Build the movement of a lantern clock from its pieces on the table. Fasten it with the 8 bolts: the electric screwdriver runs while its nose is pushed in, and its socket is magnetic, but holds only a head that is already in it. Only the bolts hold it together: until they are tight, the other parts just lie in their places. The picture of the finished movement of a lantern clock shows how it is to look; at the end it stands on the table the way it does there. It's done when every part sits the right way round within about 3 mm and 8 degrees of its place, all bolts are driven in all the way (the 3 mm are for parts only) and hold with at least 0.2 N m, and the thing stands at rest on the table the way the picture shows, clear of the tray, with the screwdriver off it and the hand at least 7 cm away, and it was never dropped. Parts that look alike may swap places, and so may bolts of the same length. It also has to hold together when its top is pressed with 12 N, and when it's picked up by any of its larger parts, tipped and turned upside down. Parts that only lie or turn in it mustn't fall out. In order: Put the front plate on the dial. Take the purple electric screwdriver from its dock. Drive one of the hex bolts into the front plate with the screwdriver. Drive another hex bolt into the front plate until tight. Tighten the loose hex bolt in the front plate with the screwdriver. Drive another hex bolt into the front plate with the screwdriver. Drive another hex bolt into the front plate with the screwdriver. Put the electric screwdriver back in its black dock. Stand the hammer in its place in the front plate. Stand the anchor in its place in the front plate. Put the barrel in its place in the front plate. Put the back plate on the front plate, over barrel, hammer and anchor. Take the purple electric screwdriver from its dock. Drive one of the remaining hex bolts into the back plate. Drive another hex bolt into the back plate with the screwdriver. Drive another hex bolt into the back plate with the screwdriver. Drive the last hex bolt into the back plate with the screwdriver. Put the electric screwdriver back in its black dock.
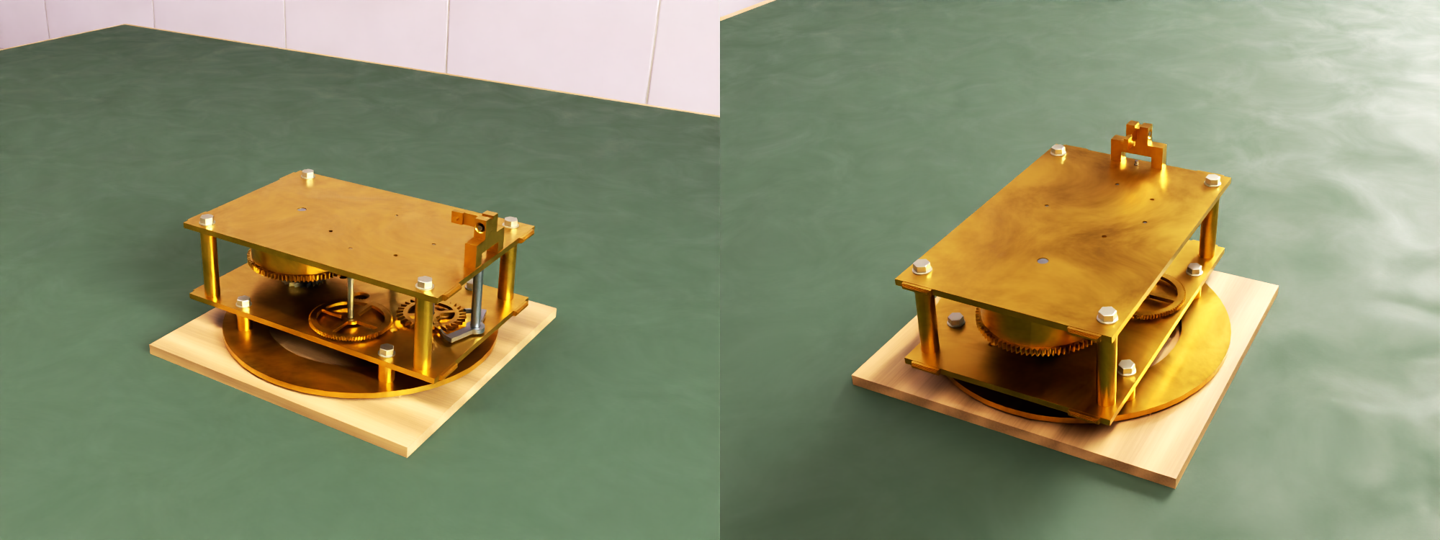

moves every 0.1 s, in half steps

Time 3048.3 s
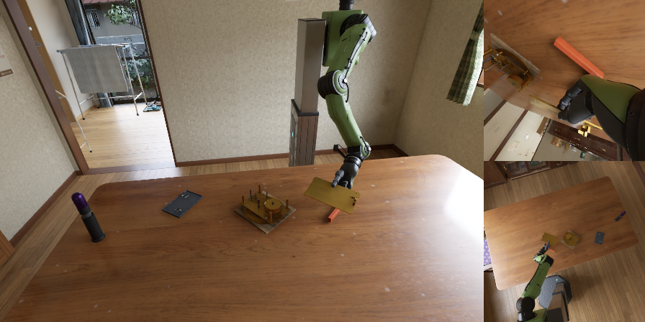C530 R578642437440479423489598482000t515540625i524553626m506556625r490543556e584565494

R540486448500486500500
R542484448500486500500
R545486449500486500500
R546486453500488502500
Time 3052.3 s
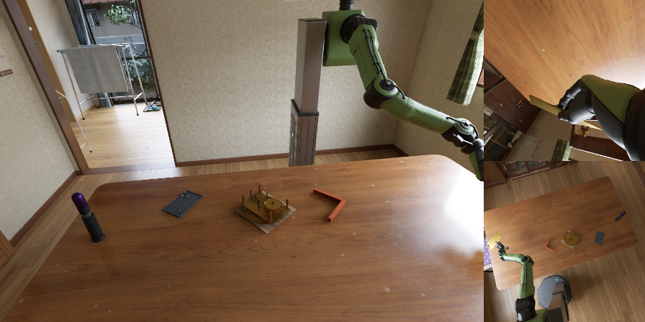C530 R707622410554494416500600494000t515540625i524553625m506556625r490543556e626572485

R550490541497468497500
R548490543497466495500
R547490546497464495500t504516494
R543492549496462493500
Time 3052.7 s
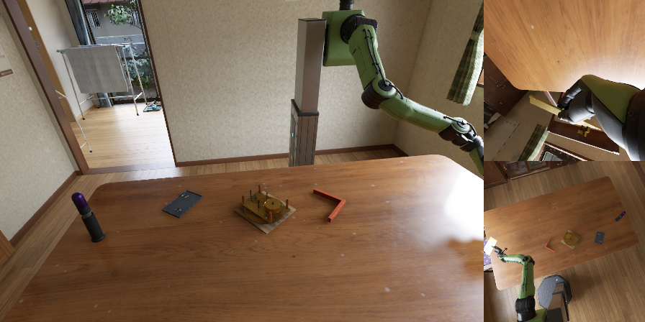C530 R718621420573491432505600492000t515540625i524553626m506556625r490543556e624572485

R538494550496462493500
R530496552496462493500
R522494554496462493500
R514494556499462494500
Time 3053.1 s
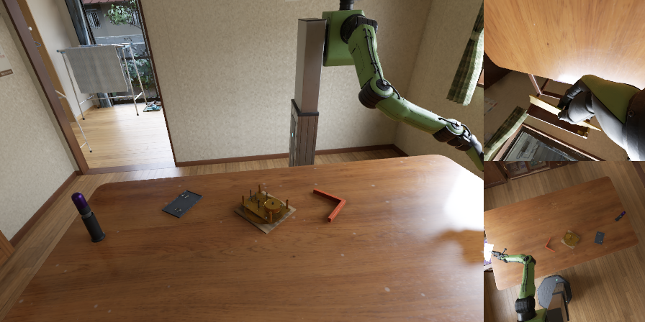C530 R724620432588486455512599493000t515540625i525553626m506556625r490543556e621572485

R511492559499464494500
R505494561500464494500
R501494560500462494500t503515494
R497496546500470494500
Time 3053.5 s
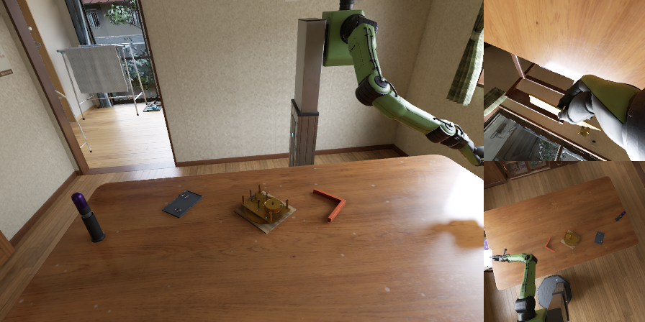C530 R725620446596483479517599497000t516540625i525553626m506556625r490543556e617568483

R498496523
R500498506500496498500
hold
hold
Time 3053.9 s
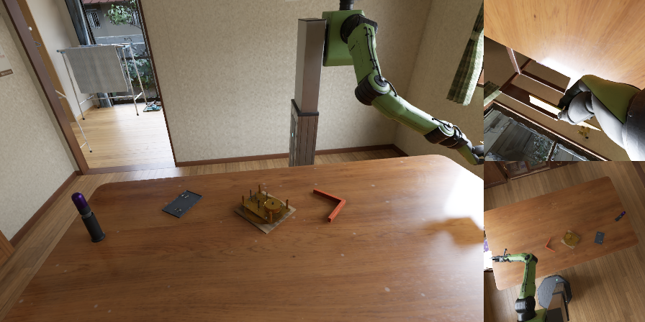C530 R725619447597482483518598497000t515540625i524553625m506556625r490543556e616568483

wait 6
Rm500492496
R499496511501494498500
R494492533501480496500
R489490552501468496500
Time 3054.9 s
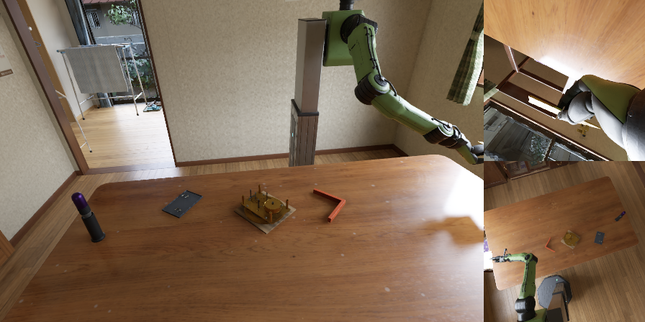C530 R724619450598481489519598499000t516540624i525553625m507556625r490543556e616566482

R483490562501464496500
R479488563501464496500
R477488562501464496500
R476486560501464498500
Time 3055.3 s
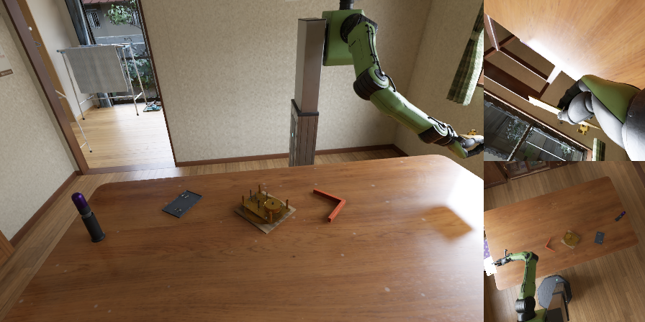C530 R720617464597479514520598505000t516540624i525553625m507556625r490543556e613561480

R477488555501466498500
R479486547501470498500
R483488537500476498500
R487488528500482498500
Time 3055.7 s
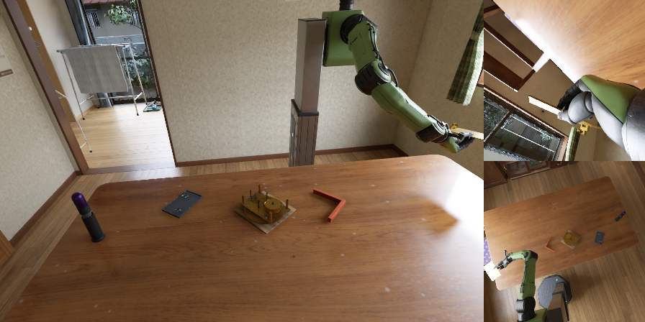C530 R716615474592479534519598510000t516540624i525553625m507556625r490543556e613556478

R490492519500490500500
R495494512500494500500
hold
R499498502
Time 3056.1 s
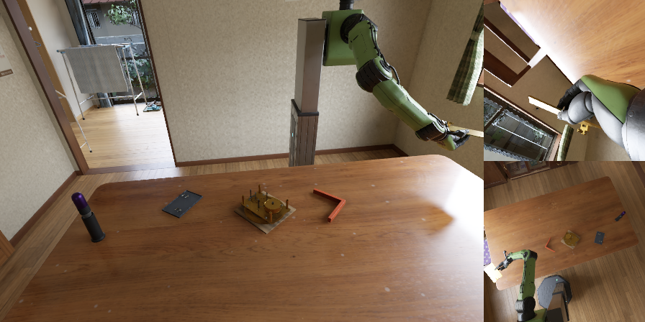C530 R714614477590479539518598510000t516540624i525553625m507556625r490543556e613554477

hold
hold
hold
hold
hold
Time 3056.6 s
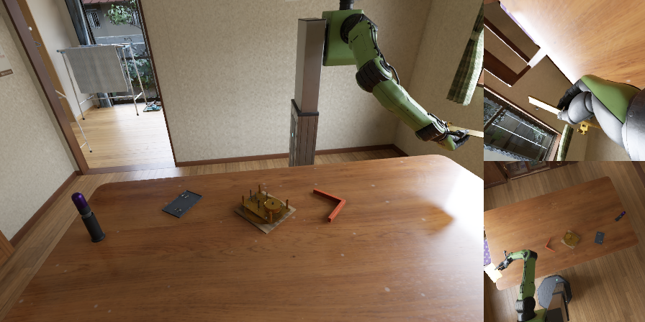C530 R714614477590479539518598510000t516540624i525553625m507556625r490543556e613554477

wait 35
Rt504516495
hold
hold
hold
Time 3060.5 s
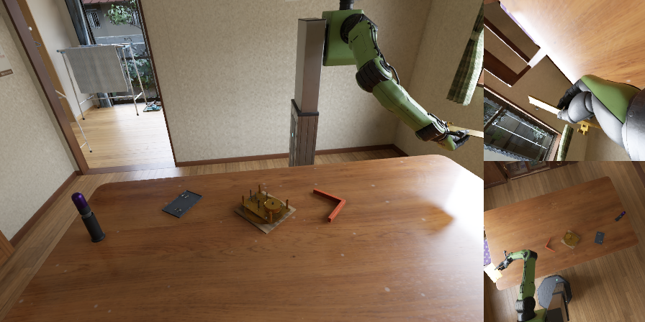C530 R714614477590479539518598510000t516541625i525554626m507556625r490543556e613554477

Rt503515494
hold
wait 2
Ri497491496
hold
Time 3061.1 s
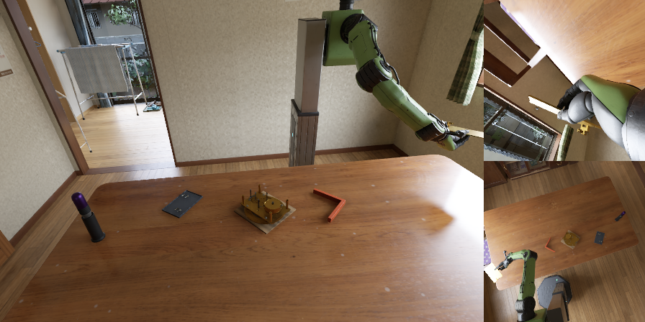C530 R714614477590479539518598510000t516541625i525554626m507556625r490543556e613554477

hold
hold
hold
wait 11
Ri497491497
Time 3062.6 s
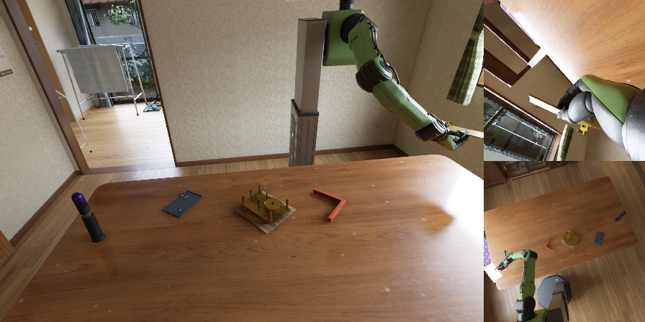C530 R714614477590479539518598510000t516541625i524554625m507556625r490543556e613554477

Rt502515495
hold
hold
Rt503515494
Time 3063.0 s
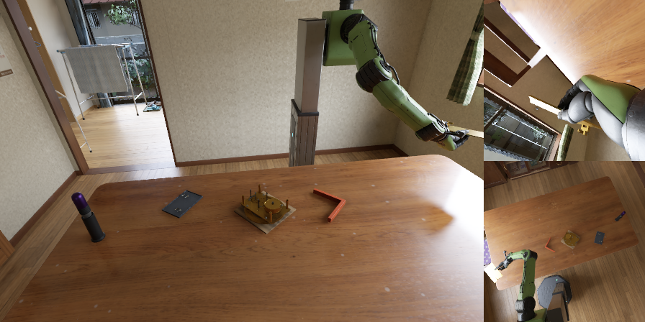C530 R714614477590479539518598510000t515541625i523554626m507556625r490543556e613554477

B499500500
B495500501
R501496504 B490500502
R501494506 B484500504
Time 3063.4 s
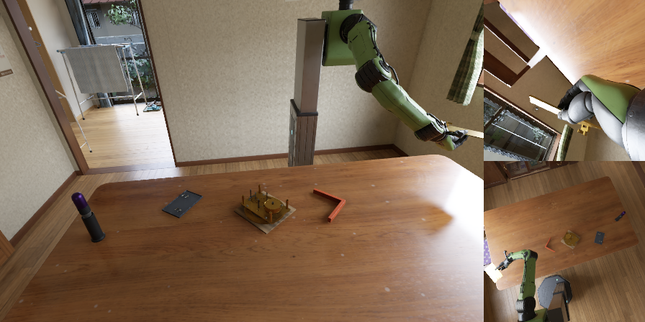C530 R713615478590479539518598510000t515541625i523554626m507556625r490543556e611554477

R500494506 B478500505
R500494508 B472500506
R500494508 B467500507
R501494506 B462500509
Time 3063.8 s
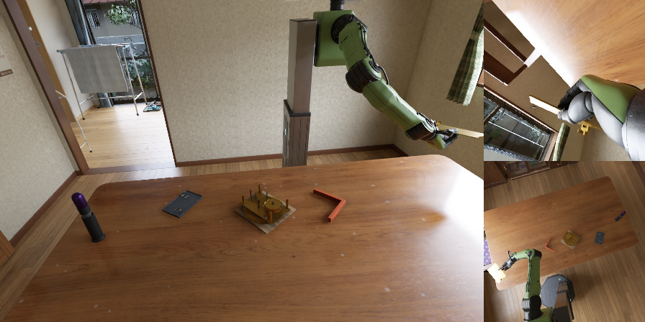C530 R704614481589479541518598511000t515541625i523554626m507556625r490543556e602554478

R501494506501498498500 B456500510
R501494506i499491497 B451499511
R500494506 B447499512
R500494506500500500500 B444499512
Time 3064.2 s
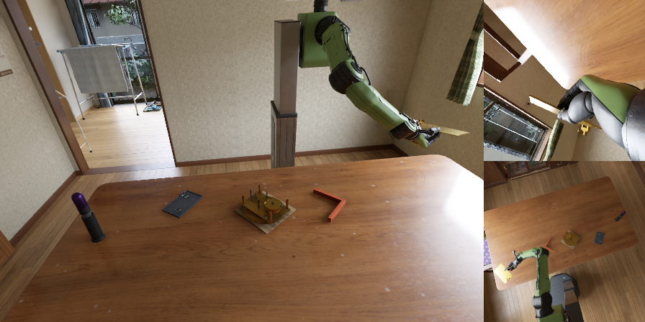C530 R689613485587478545518598512000t516541625i524554626m507556625r490543556e587554478

B439499512
R499496502 B436499514
R499496502 B432499514
R499494504 B430499514
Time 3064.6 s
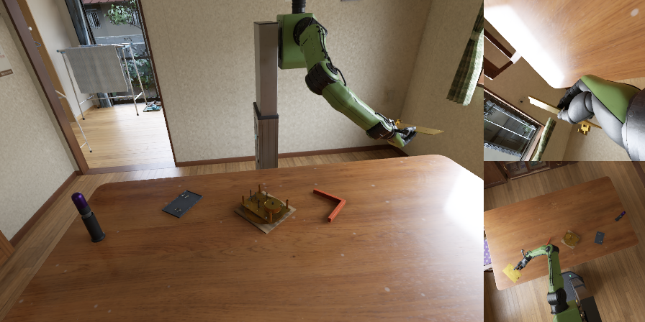C530 R667613489585479548517598512000t516541625i524554626m507556625r490543556e565553477

B427499515
R499496504 B426499516
R499496504 B425499516
R501496504 B424499516
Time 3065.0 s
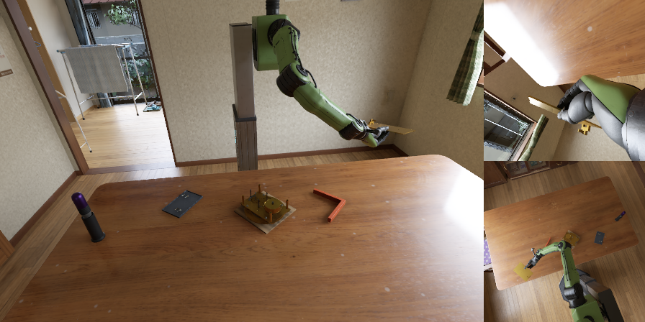C530 R641613493583479552516598513000t516541625i524554626m507556625r490543556e539553475

B423499517
B423499517
R499496502 B424499517
B424499516
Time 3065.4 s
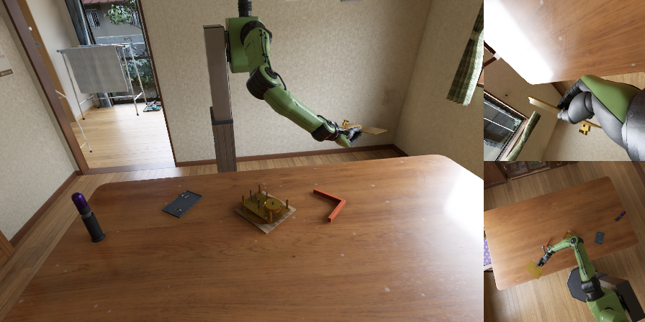C530 R614613495580479556516598514000t516541625i524554626m507556625r490543556e513553472

B426499516
R500498500 B427499516
B429499516
R500498498 B432499515
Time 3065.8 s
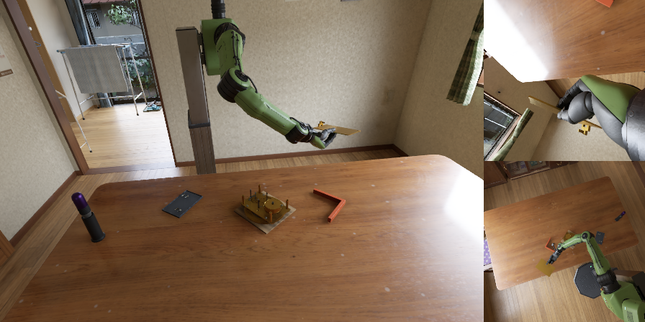C530 R588613496578479559515598515000t516541625i524554626m507556625r490543556e489553468

R500500498 B436499514
R500500498 B439499513
R501500498 B443499512
R500500498 B447499511
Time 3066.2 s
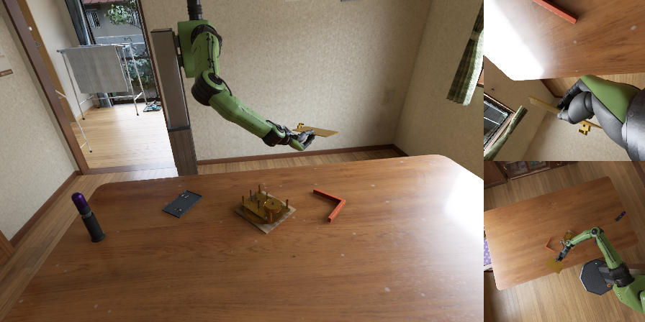C530 R566613494575479562515598515000t516541625i524554626m507556625r490543556e468553464

R500500498 B452499509
R501502496 B456499508
R501502496i497491496 B461500507
R501500498 B466500506
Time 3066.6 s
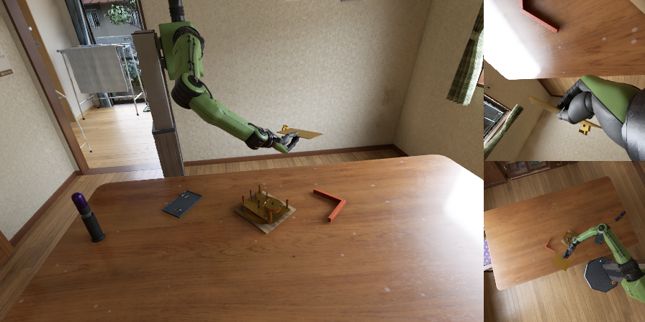C530 R550614492574479564514598516000t516541625i524554626m507556625r490543556e453554460

R500498498 B472500506
B477500506
R502500500 B483500504
R501500498502502500500 B489500503
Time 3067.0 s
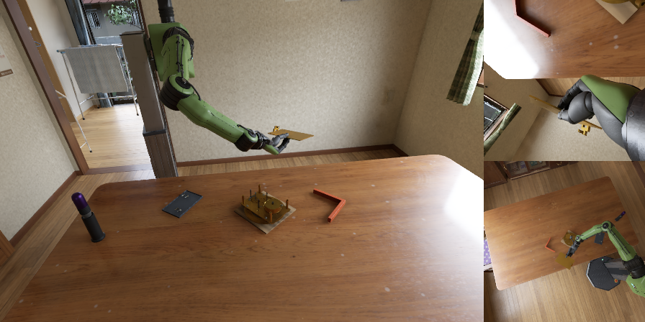C530 R541614491573479565514598516000t516541625i523554626m507556625r490543556e445554458

R499502496i499491497
R500500498
R501500498
hold
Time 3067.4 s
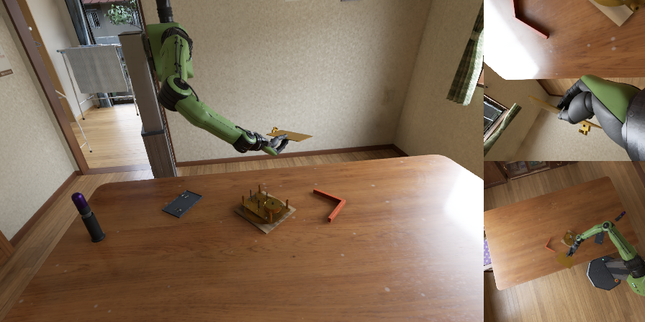C530 R540614490573479565514598516000t516541625i524554626m507556625r490543556e443554458

R498498499
hold
hold
hold
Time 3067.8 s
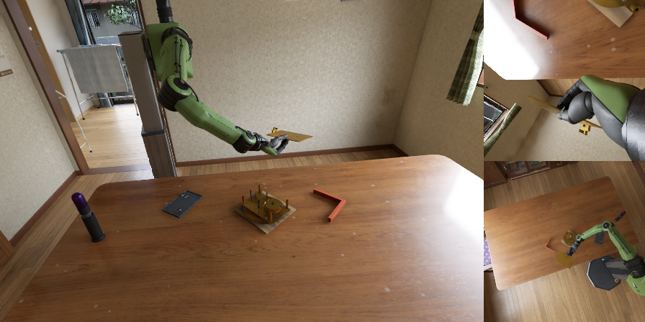C530 R540614489573479565514598516000t516541625i524554626m507556625r490543556e443554458

hold
hold
hold
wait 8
Rt503515495
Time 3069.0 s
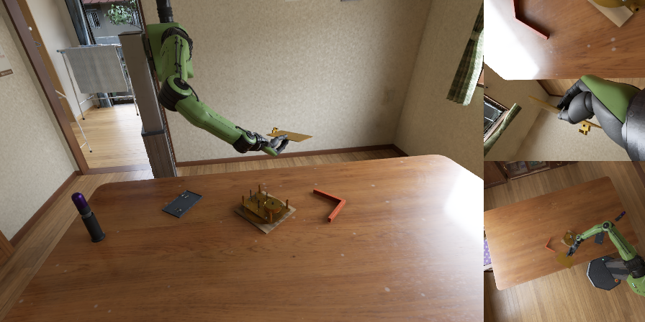C530 R540614489573479565514598516000t516541625i524554626m507556625r490543556e443554458

hold
hold
Ri497491496
hold
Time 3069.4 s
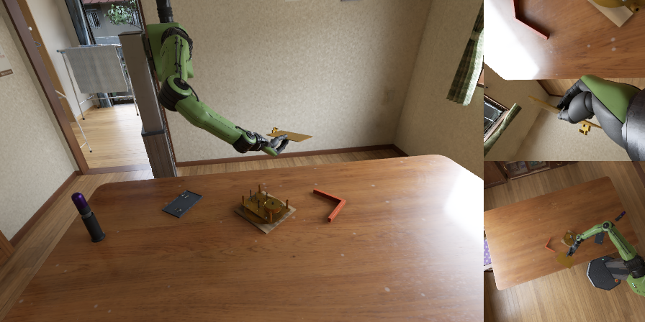C530 R540614489573479565514598516000t516540625i524554626m507556625r490543556e443554458

hold
hold
hold
hold
hold
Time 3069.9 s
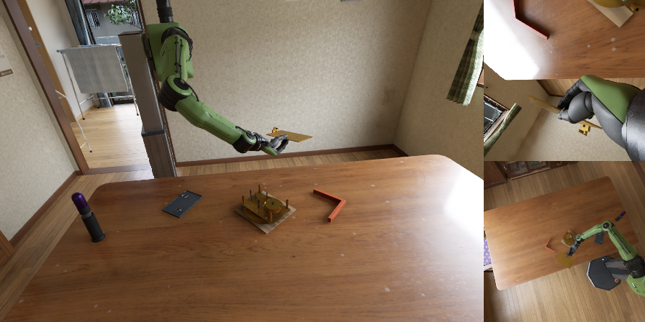C530 R540614489573479565514598516000t516541625i524554626m507556625r490543556e443554458

hold
hold
hold
Ri498491497
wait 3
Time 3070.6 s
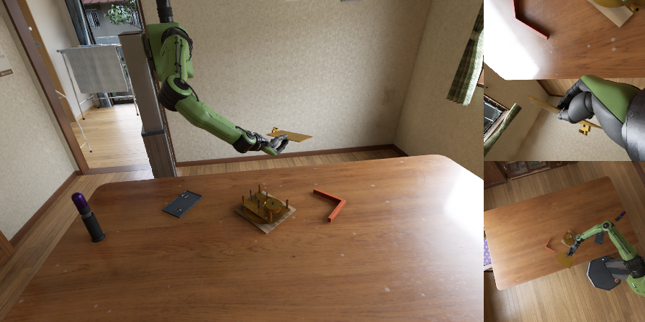C530 R540614489573479565514598516000t516541625i524554626m507556625r490543556e443554458

hold
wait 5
Rt502515494
hold
hold
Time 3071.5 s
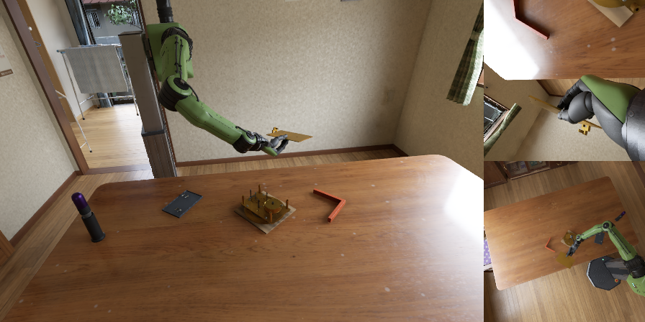C530 R540614489573479565514598516000t515541625i524554626m507556625r490543556e443554458

Rm499491497
hold
hold
hold
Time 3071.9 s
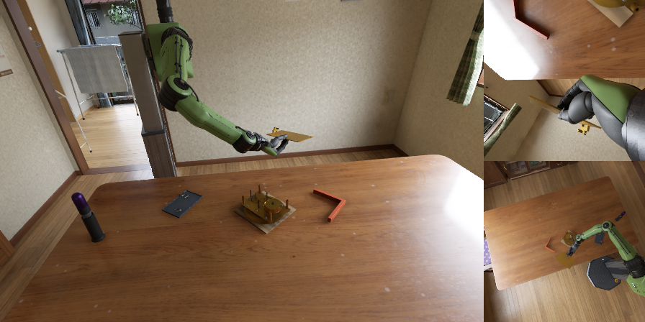C530 R540614489573479565514598516000t515541625i524554626m507556625r490543556e443554458

hold
hold
hold
Rt503515495
Rm498491496
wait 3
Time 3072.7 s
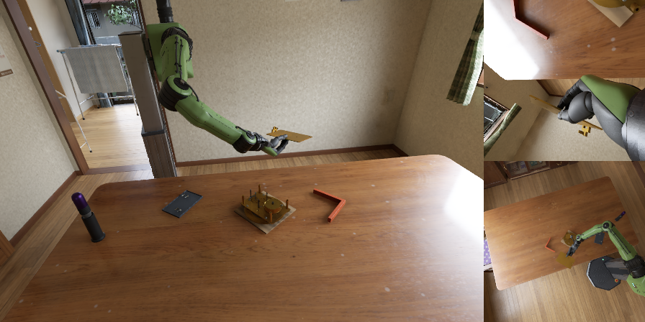C530 R540614489573479565514598516000t515540625i524554626m506556625r490543556e443554458

hold
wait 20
Rt502515495
hold
hold
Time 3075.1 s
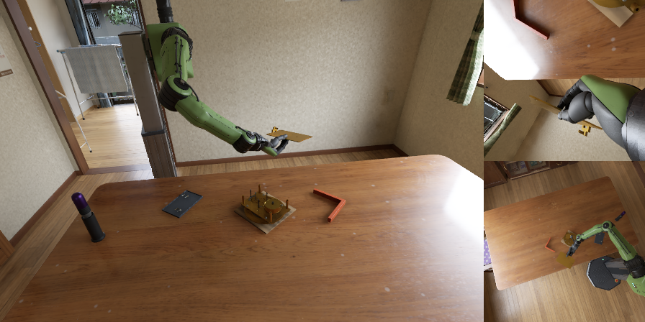C530 R540614489573479565514598516000t515540625i524554626m506556625r490543556e443554458

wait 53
Rm500490495
hold
hold
Rm498491496
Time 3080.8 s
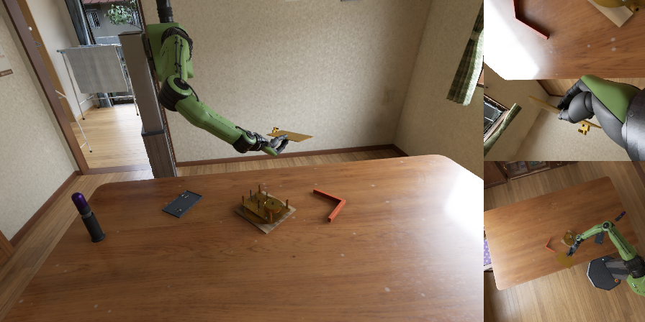C530 R540614489573479565514598516000t515540625i524554626m508556625r490543556e443554458

Rm498491496
hold
hold
hold
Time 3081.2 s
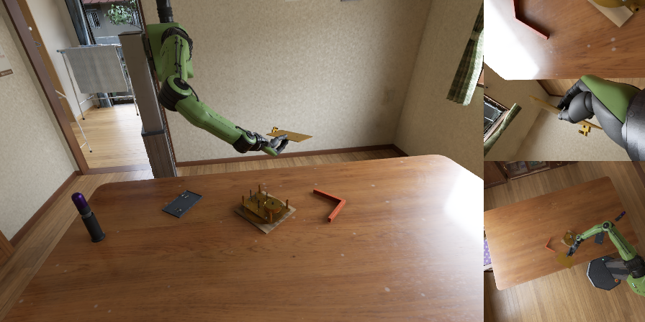C530 R540614489573479565514598516000t515540625i524554626m506556625r490543556e443554458

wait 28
B500500499
R498498499 B500500497
R497500495 B500500494
R496502493 B500500492
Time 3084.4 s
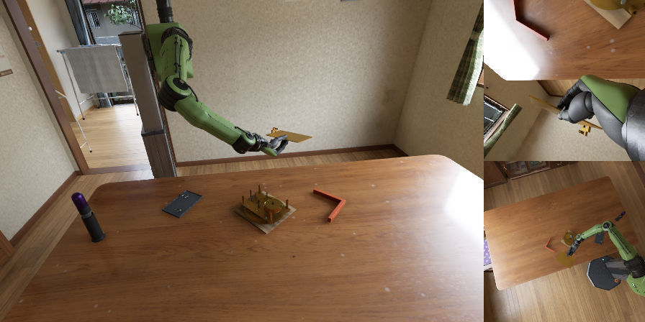C530 R539615488573479564514598516000t515540625i524554626m506556625r490543556e443554458

R496502493502502500500 B500500491
R499500494 B500500489
R499500494 B500500488
R499500494 B500500486
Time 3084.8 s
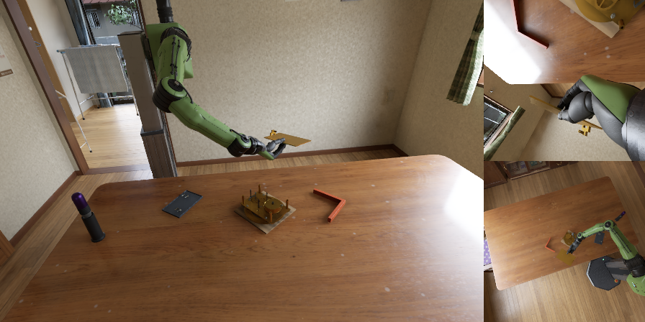C530 R536615482576479561514598516000t515540625i524554626m506556625r490543556e439555457

R497500495 B500500485
R497500495 B500500483
R497500495 B500500482
R497500495502502500500 B500500480
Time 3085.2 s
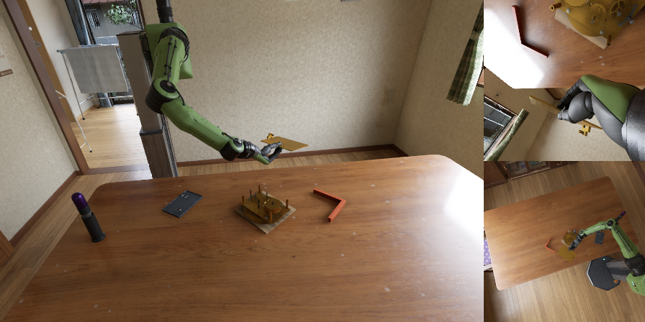C530 R531616474579479558515598515000t515540625i524554626m506556625r490543556e433555455

R497500497 B500500479
R497500497 B500500479
B500500478
R500498498 B500500477
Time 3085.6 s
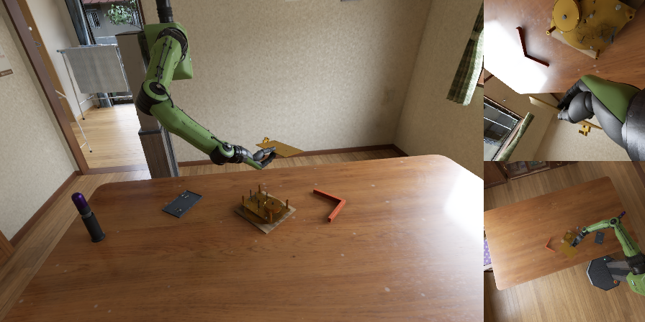C530 R524616466583479552516598515000t515540625i524554626m506556625r490543556e425555454

R499498496 B500500476
R497498497m499490495 B500500475
R498498499 B500500475
R498500500 B500500475
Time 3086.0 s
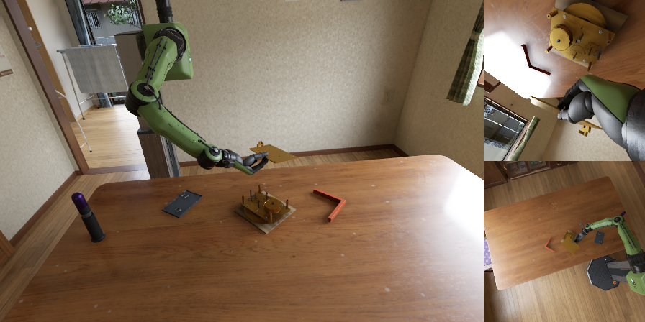C530 R516617457586479546517598513000t515540625i524554626m506556625r490543556e417555453

Rt503515494 B500500475
R500498500 B500500474
B500500475
B500500475
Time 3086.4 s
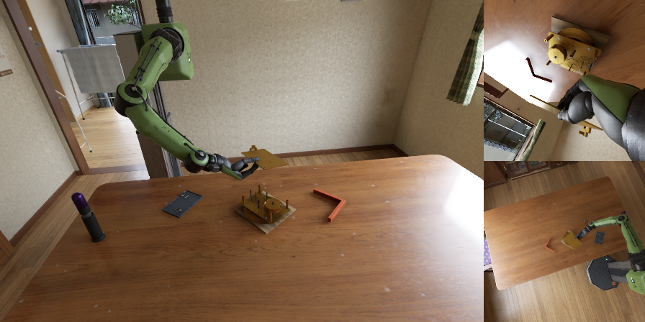C530 R506617449590479539518598512000t515540625i524554626m506556625r490543556e407556452

R501496504m500491496 B500500476
B500500476
B500500477
R501498504 B500500477
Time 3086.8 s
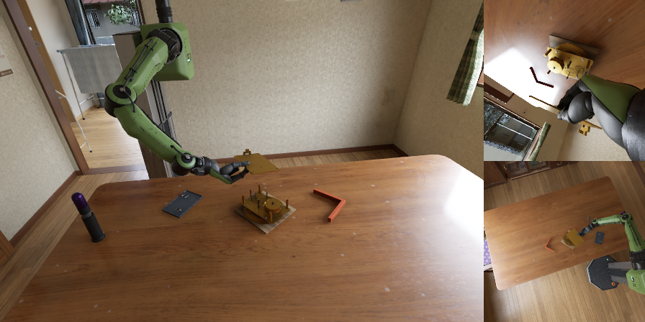C530 R498617442592479533519598511000t515540625i524554626m507556625r490543556e399555452

R503496505 B500500478
R503496505t502515495 B500500479
R503496505 B500500481
R503496505 B500500482
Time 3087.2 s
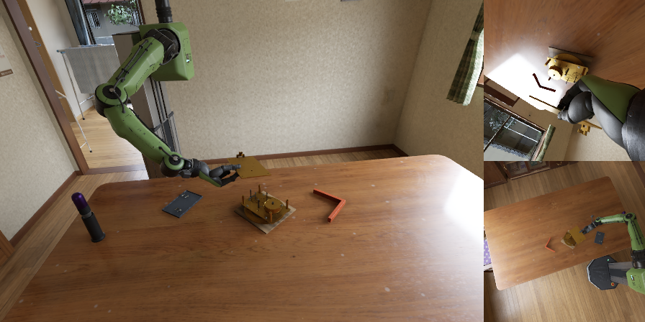C530 R490616437594479527519598510000t515540625i524554626m507556625r490543556e392555453

R505494505 B500500484
R505494505 B500500485
R504494507 B500500486
R504496507500498498500 B500500487
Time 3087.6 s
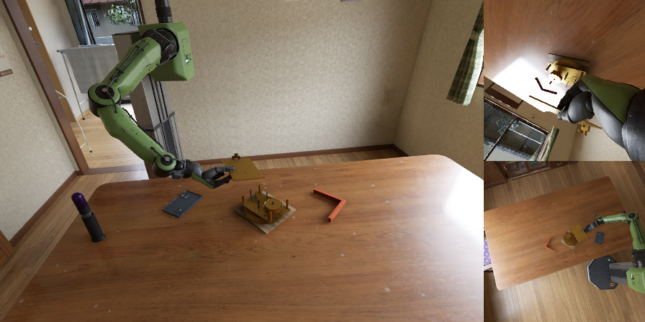C530 R485616434595479523520598509000t515540625i524554626m507556625r490543556e386555454

R504496507 B500500490
R506494507 B500500492
R508492508 B500500493
R506494509 B500500494
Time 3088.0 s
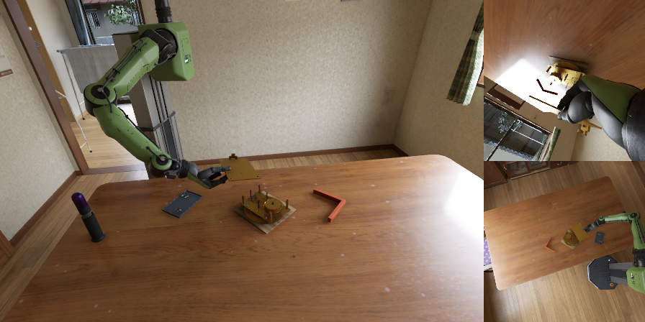C530 R482615434595478521520598508000t515540625i524554626m507556625r490543556e384555454

R504496507
R506494507500498500500
R506494507
R506494507
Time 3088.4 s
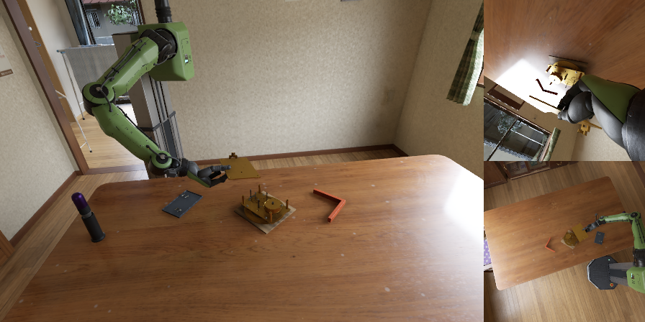C530 R483615434595479522520598508000t515540625i524554626m507556625r490543556e383554454

R503496505
hold
hold
hold
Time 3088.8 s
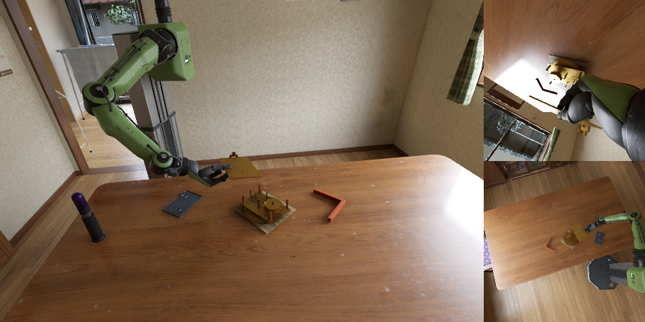C530 R483614435595479522520598508000t515540625i524554626m507556625r490543556e383554454

hold
hold
hold
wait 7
R498498500 B506500497
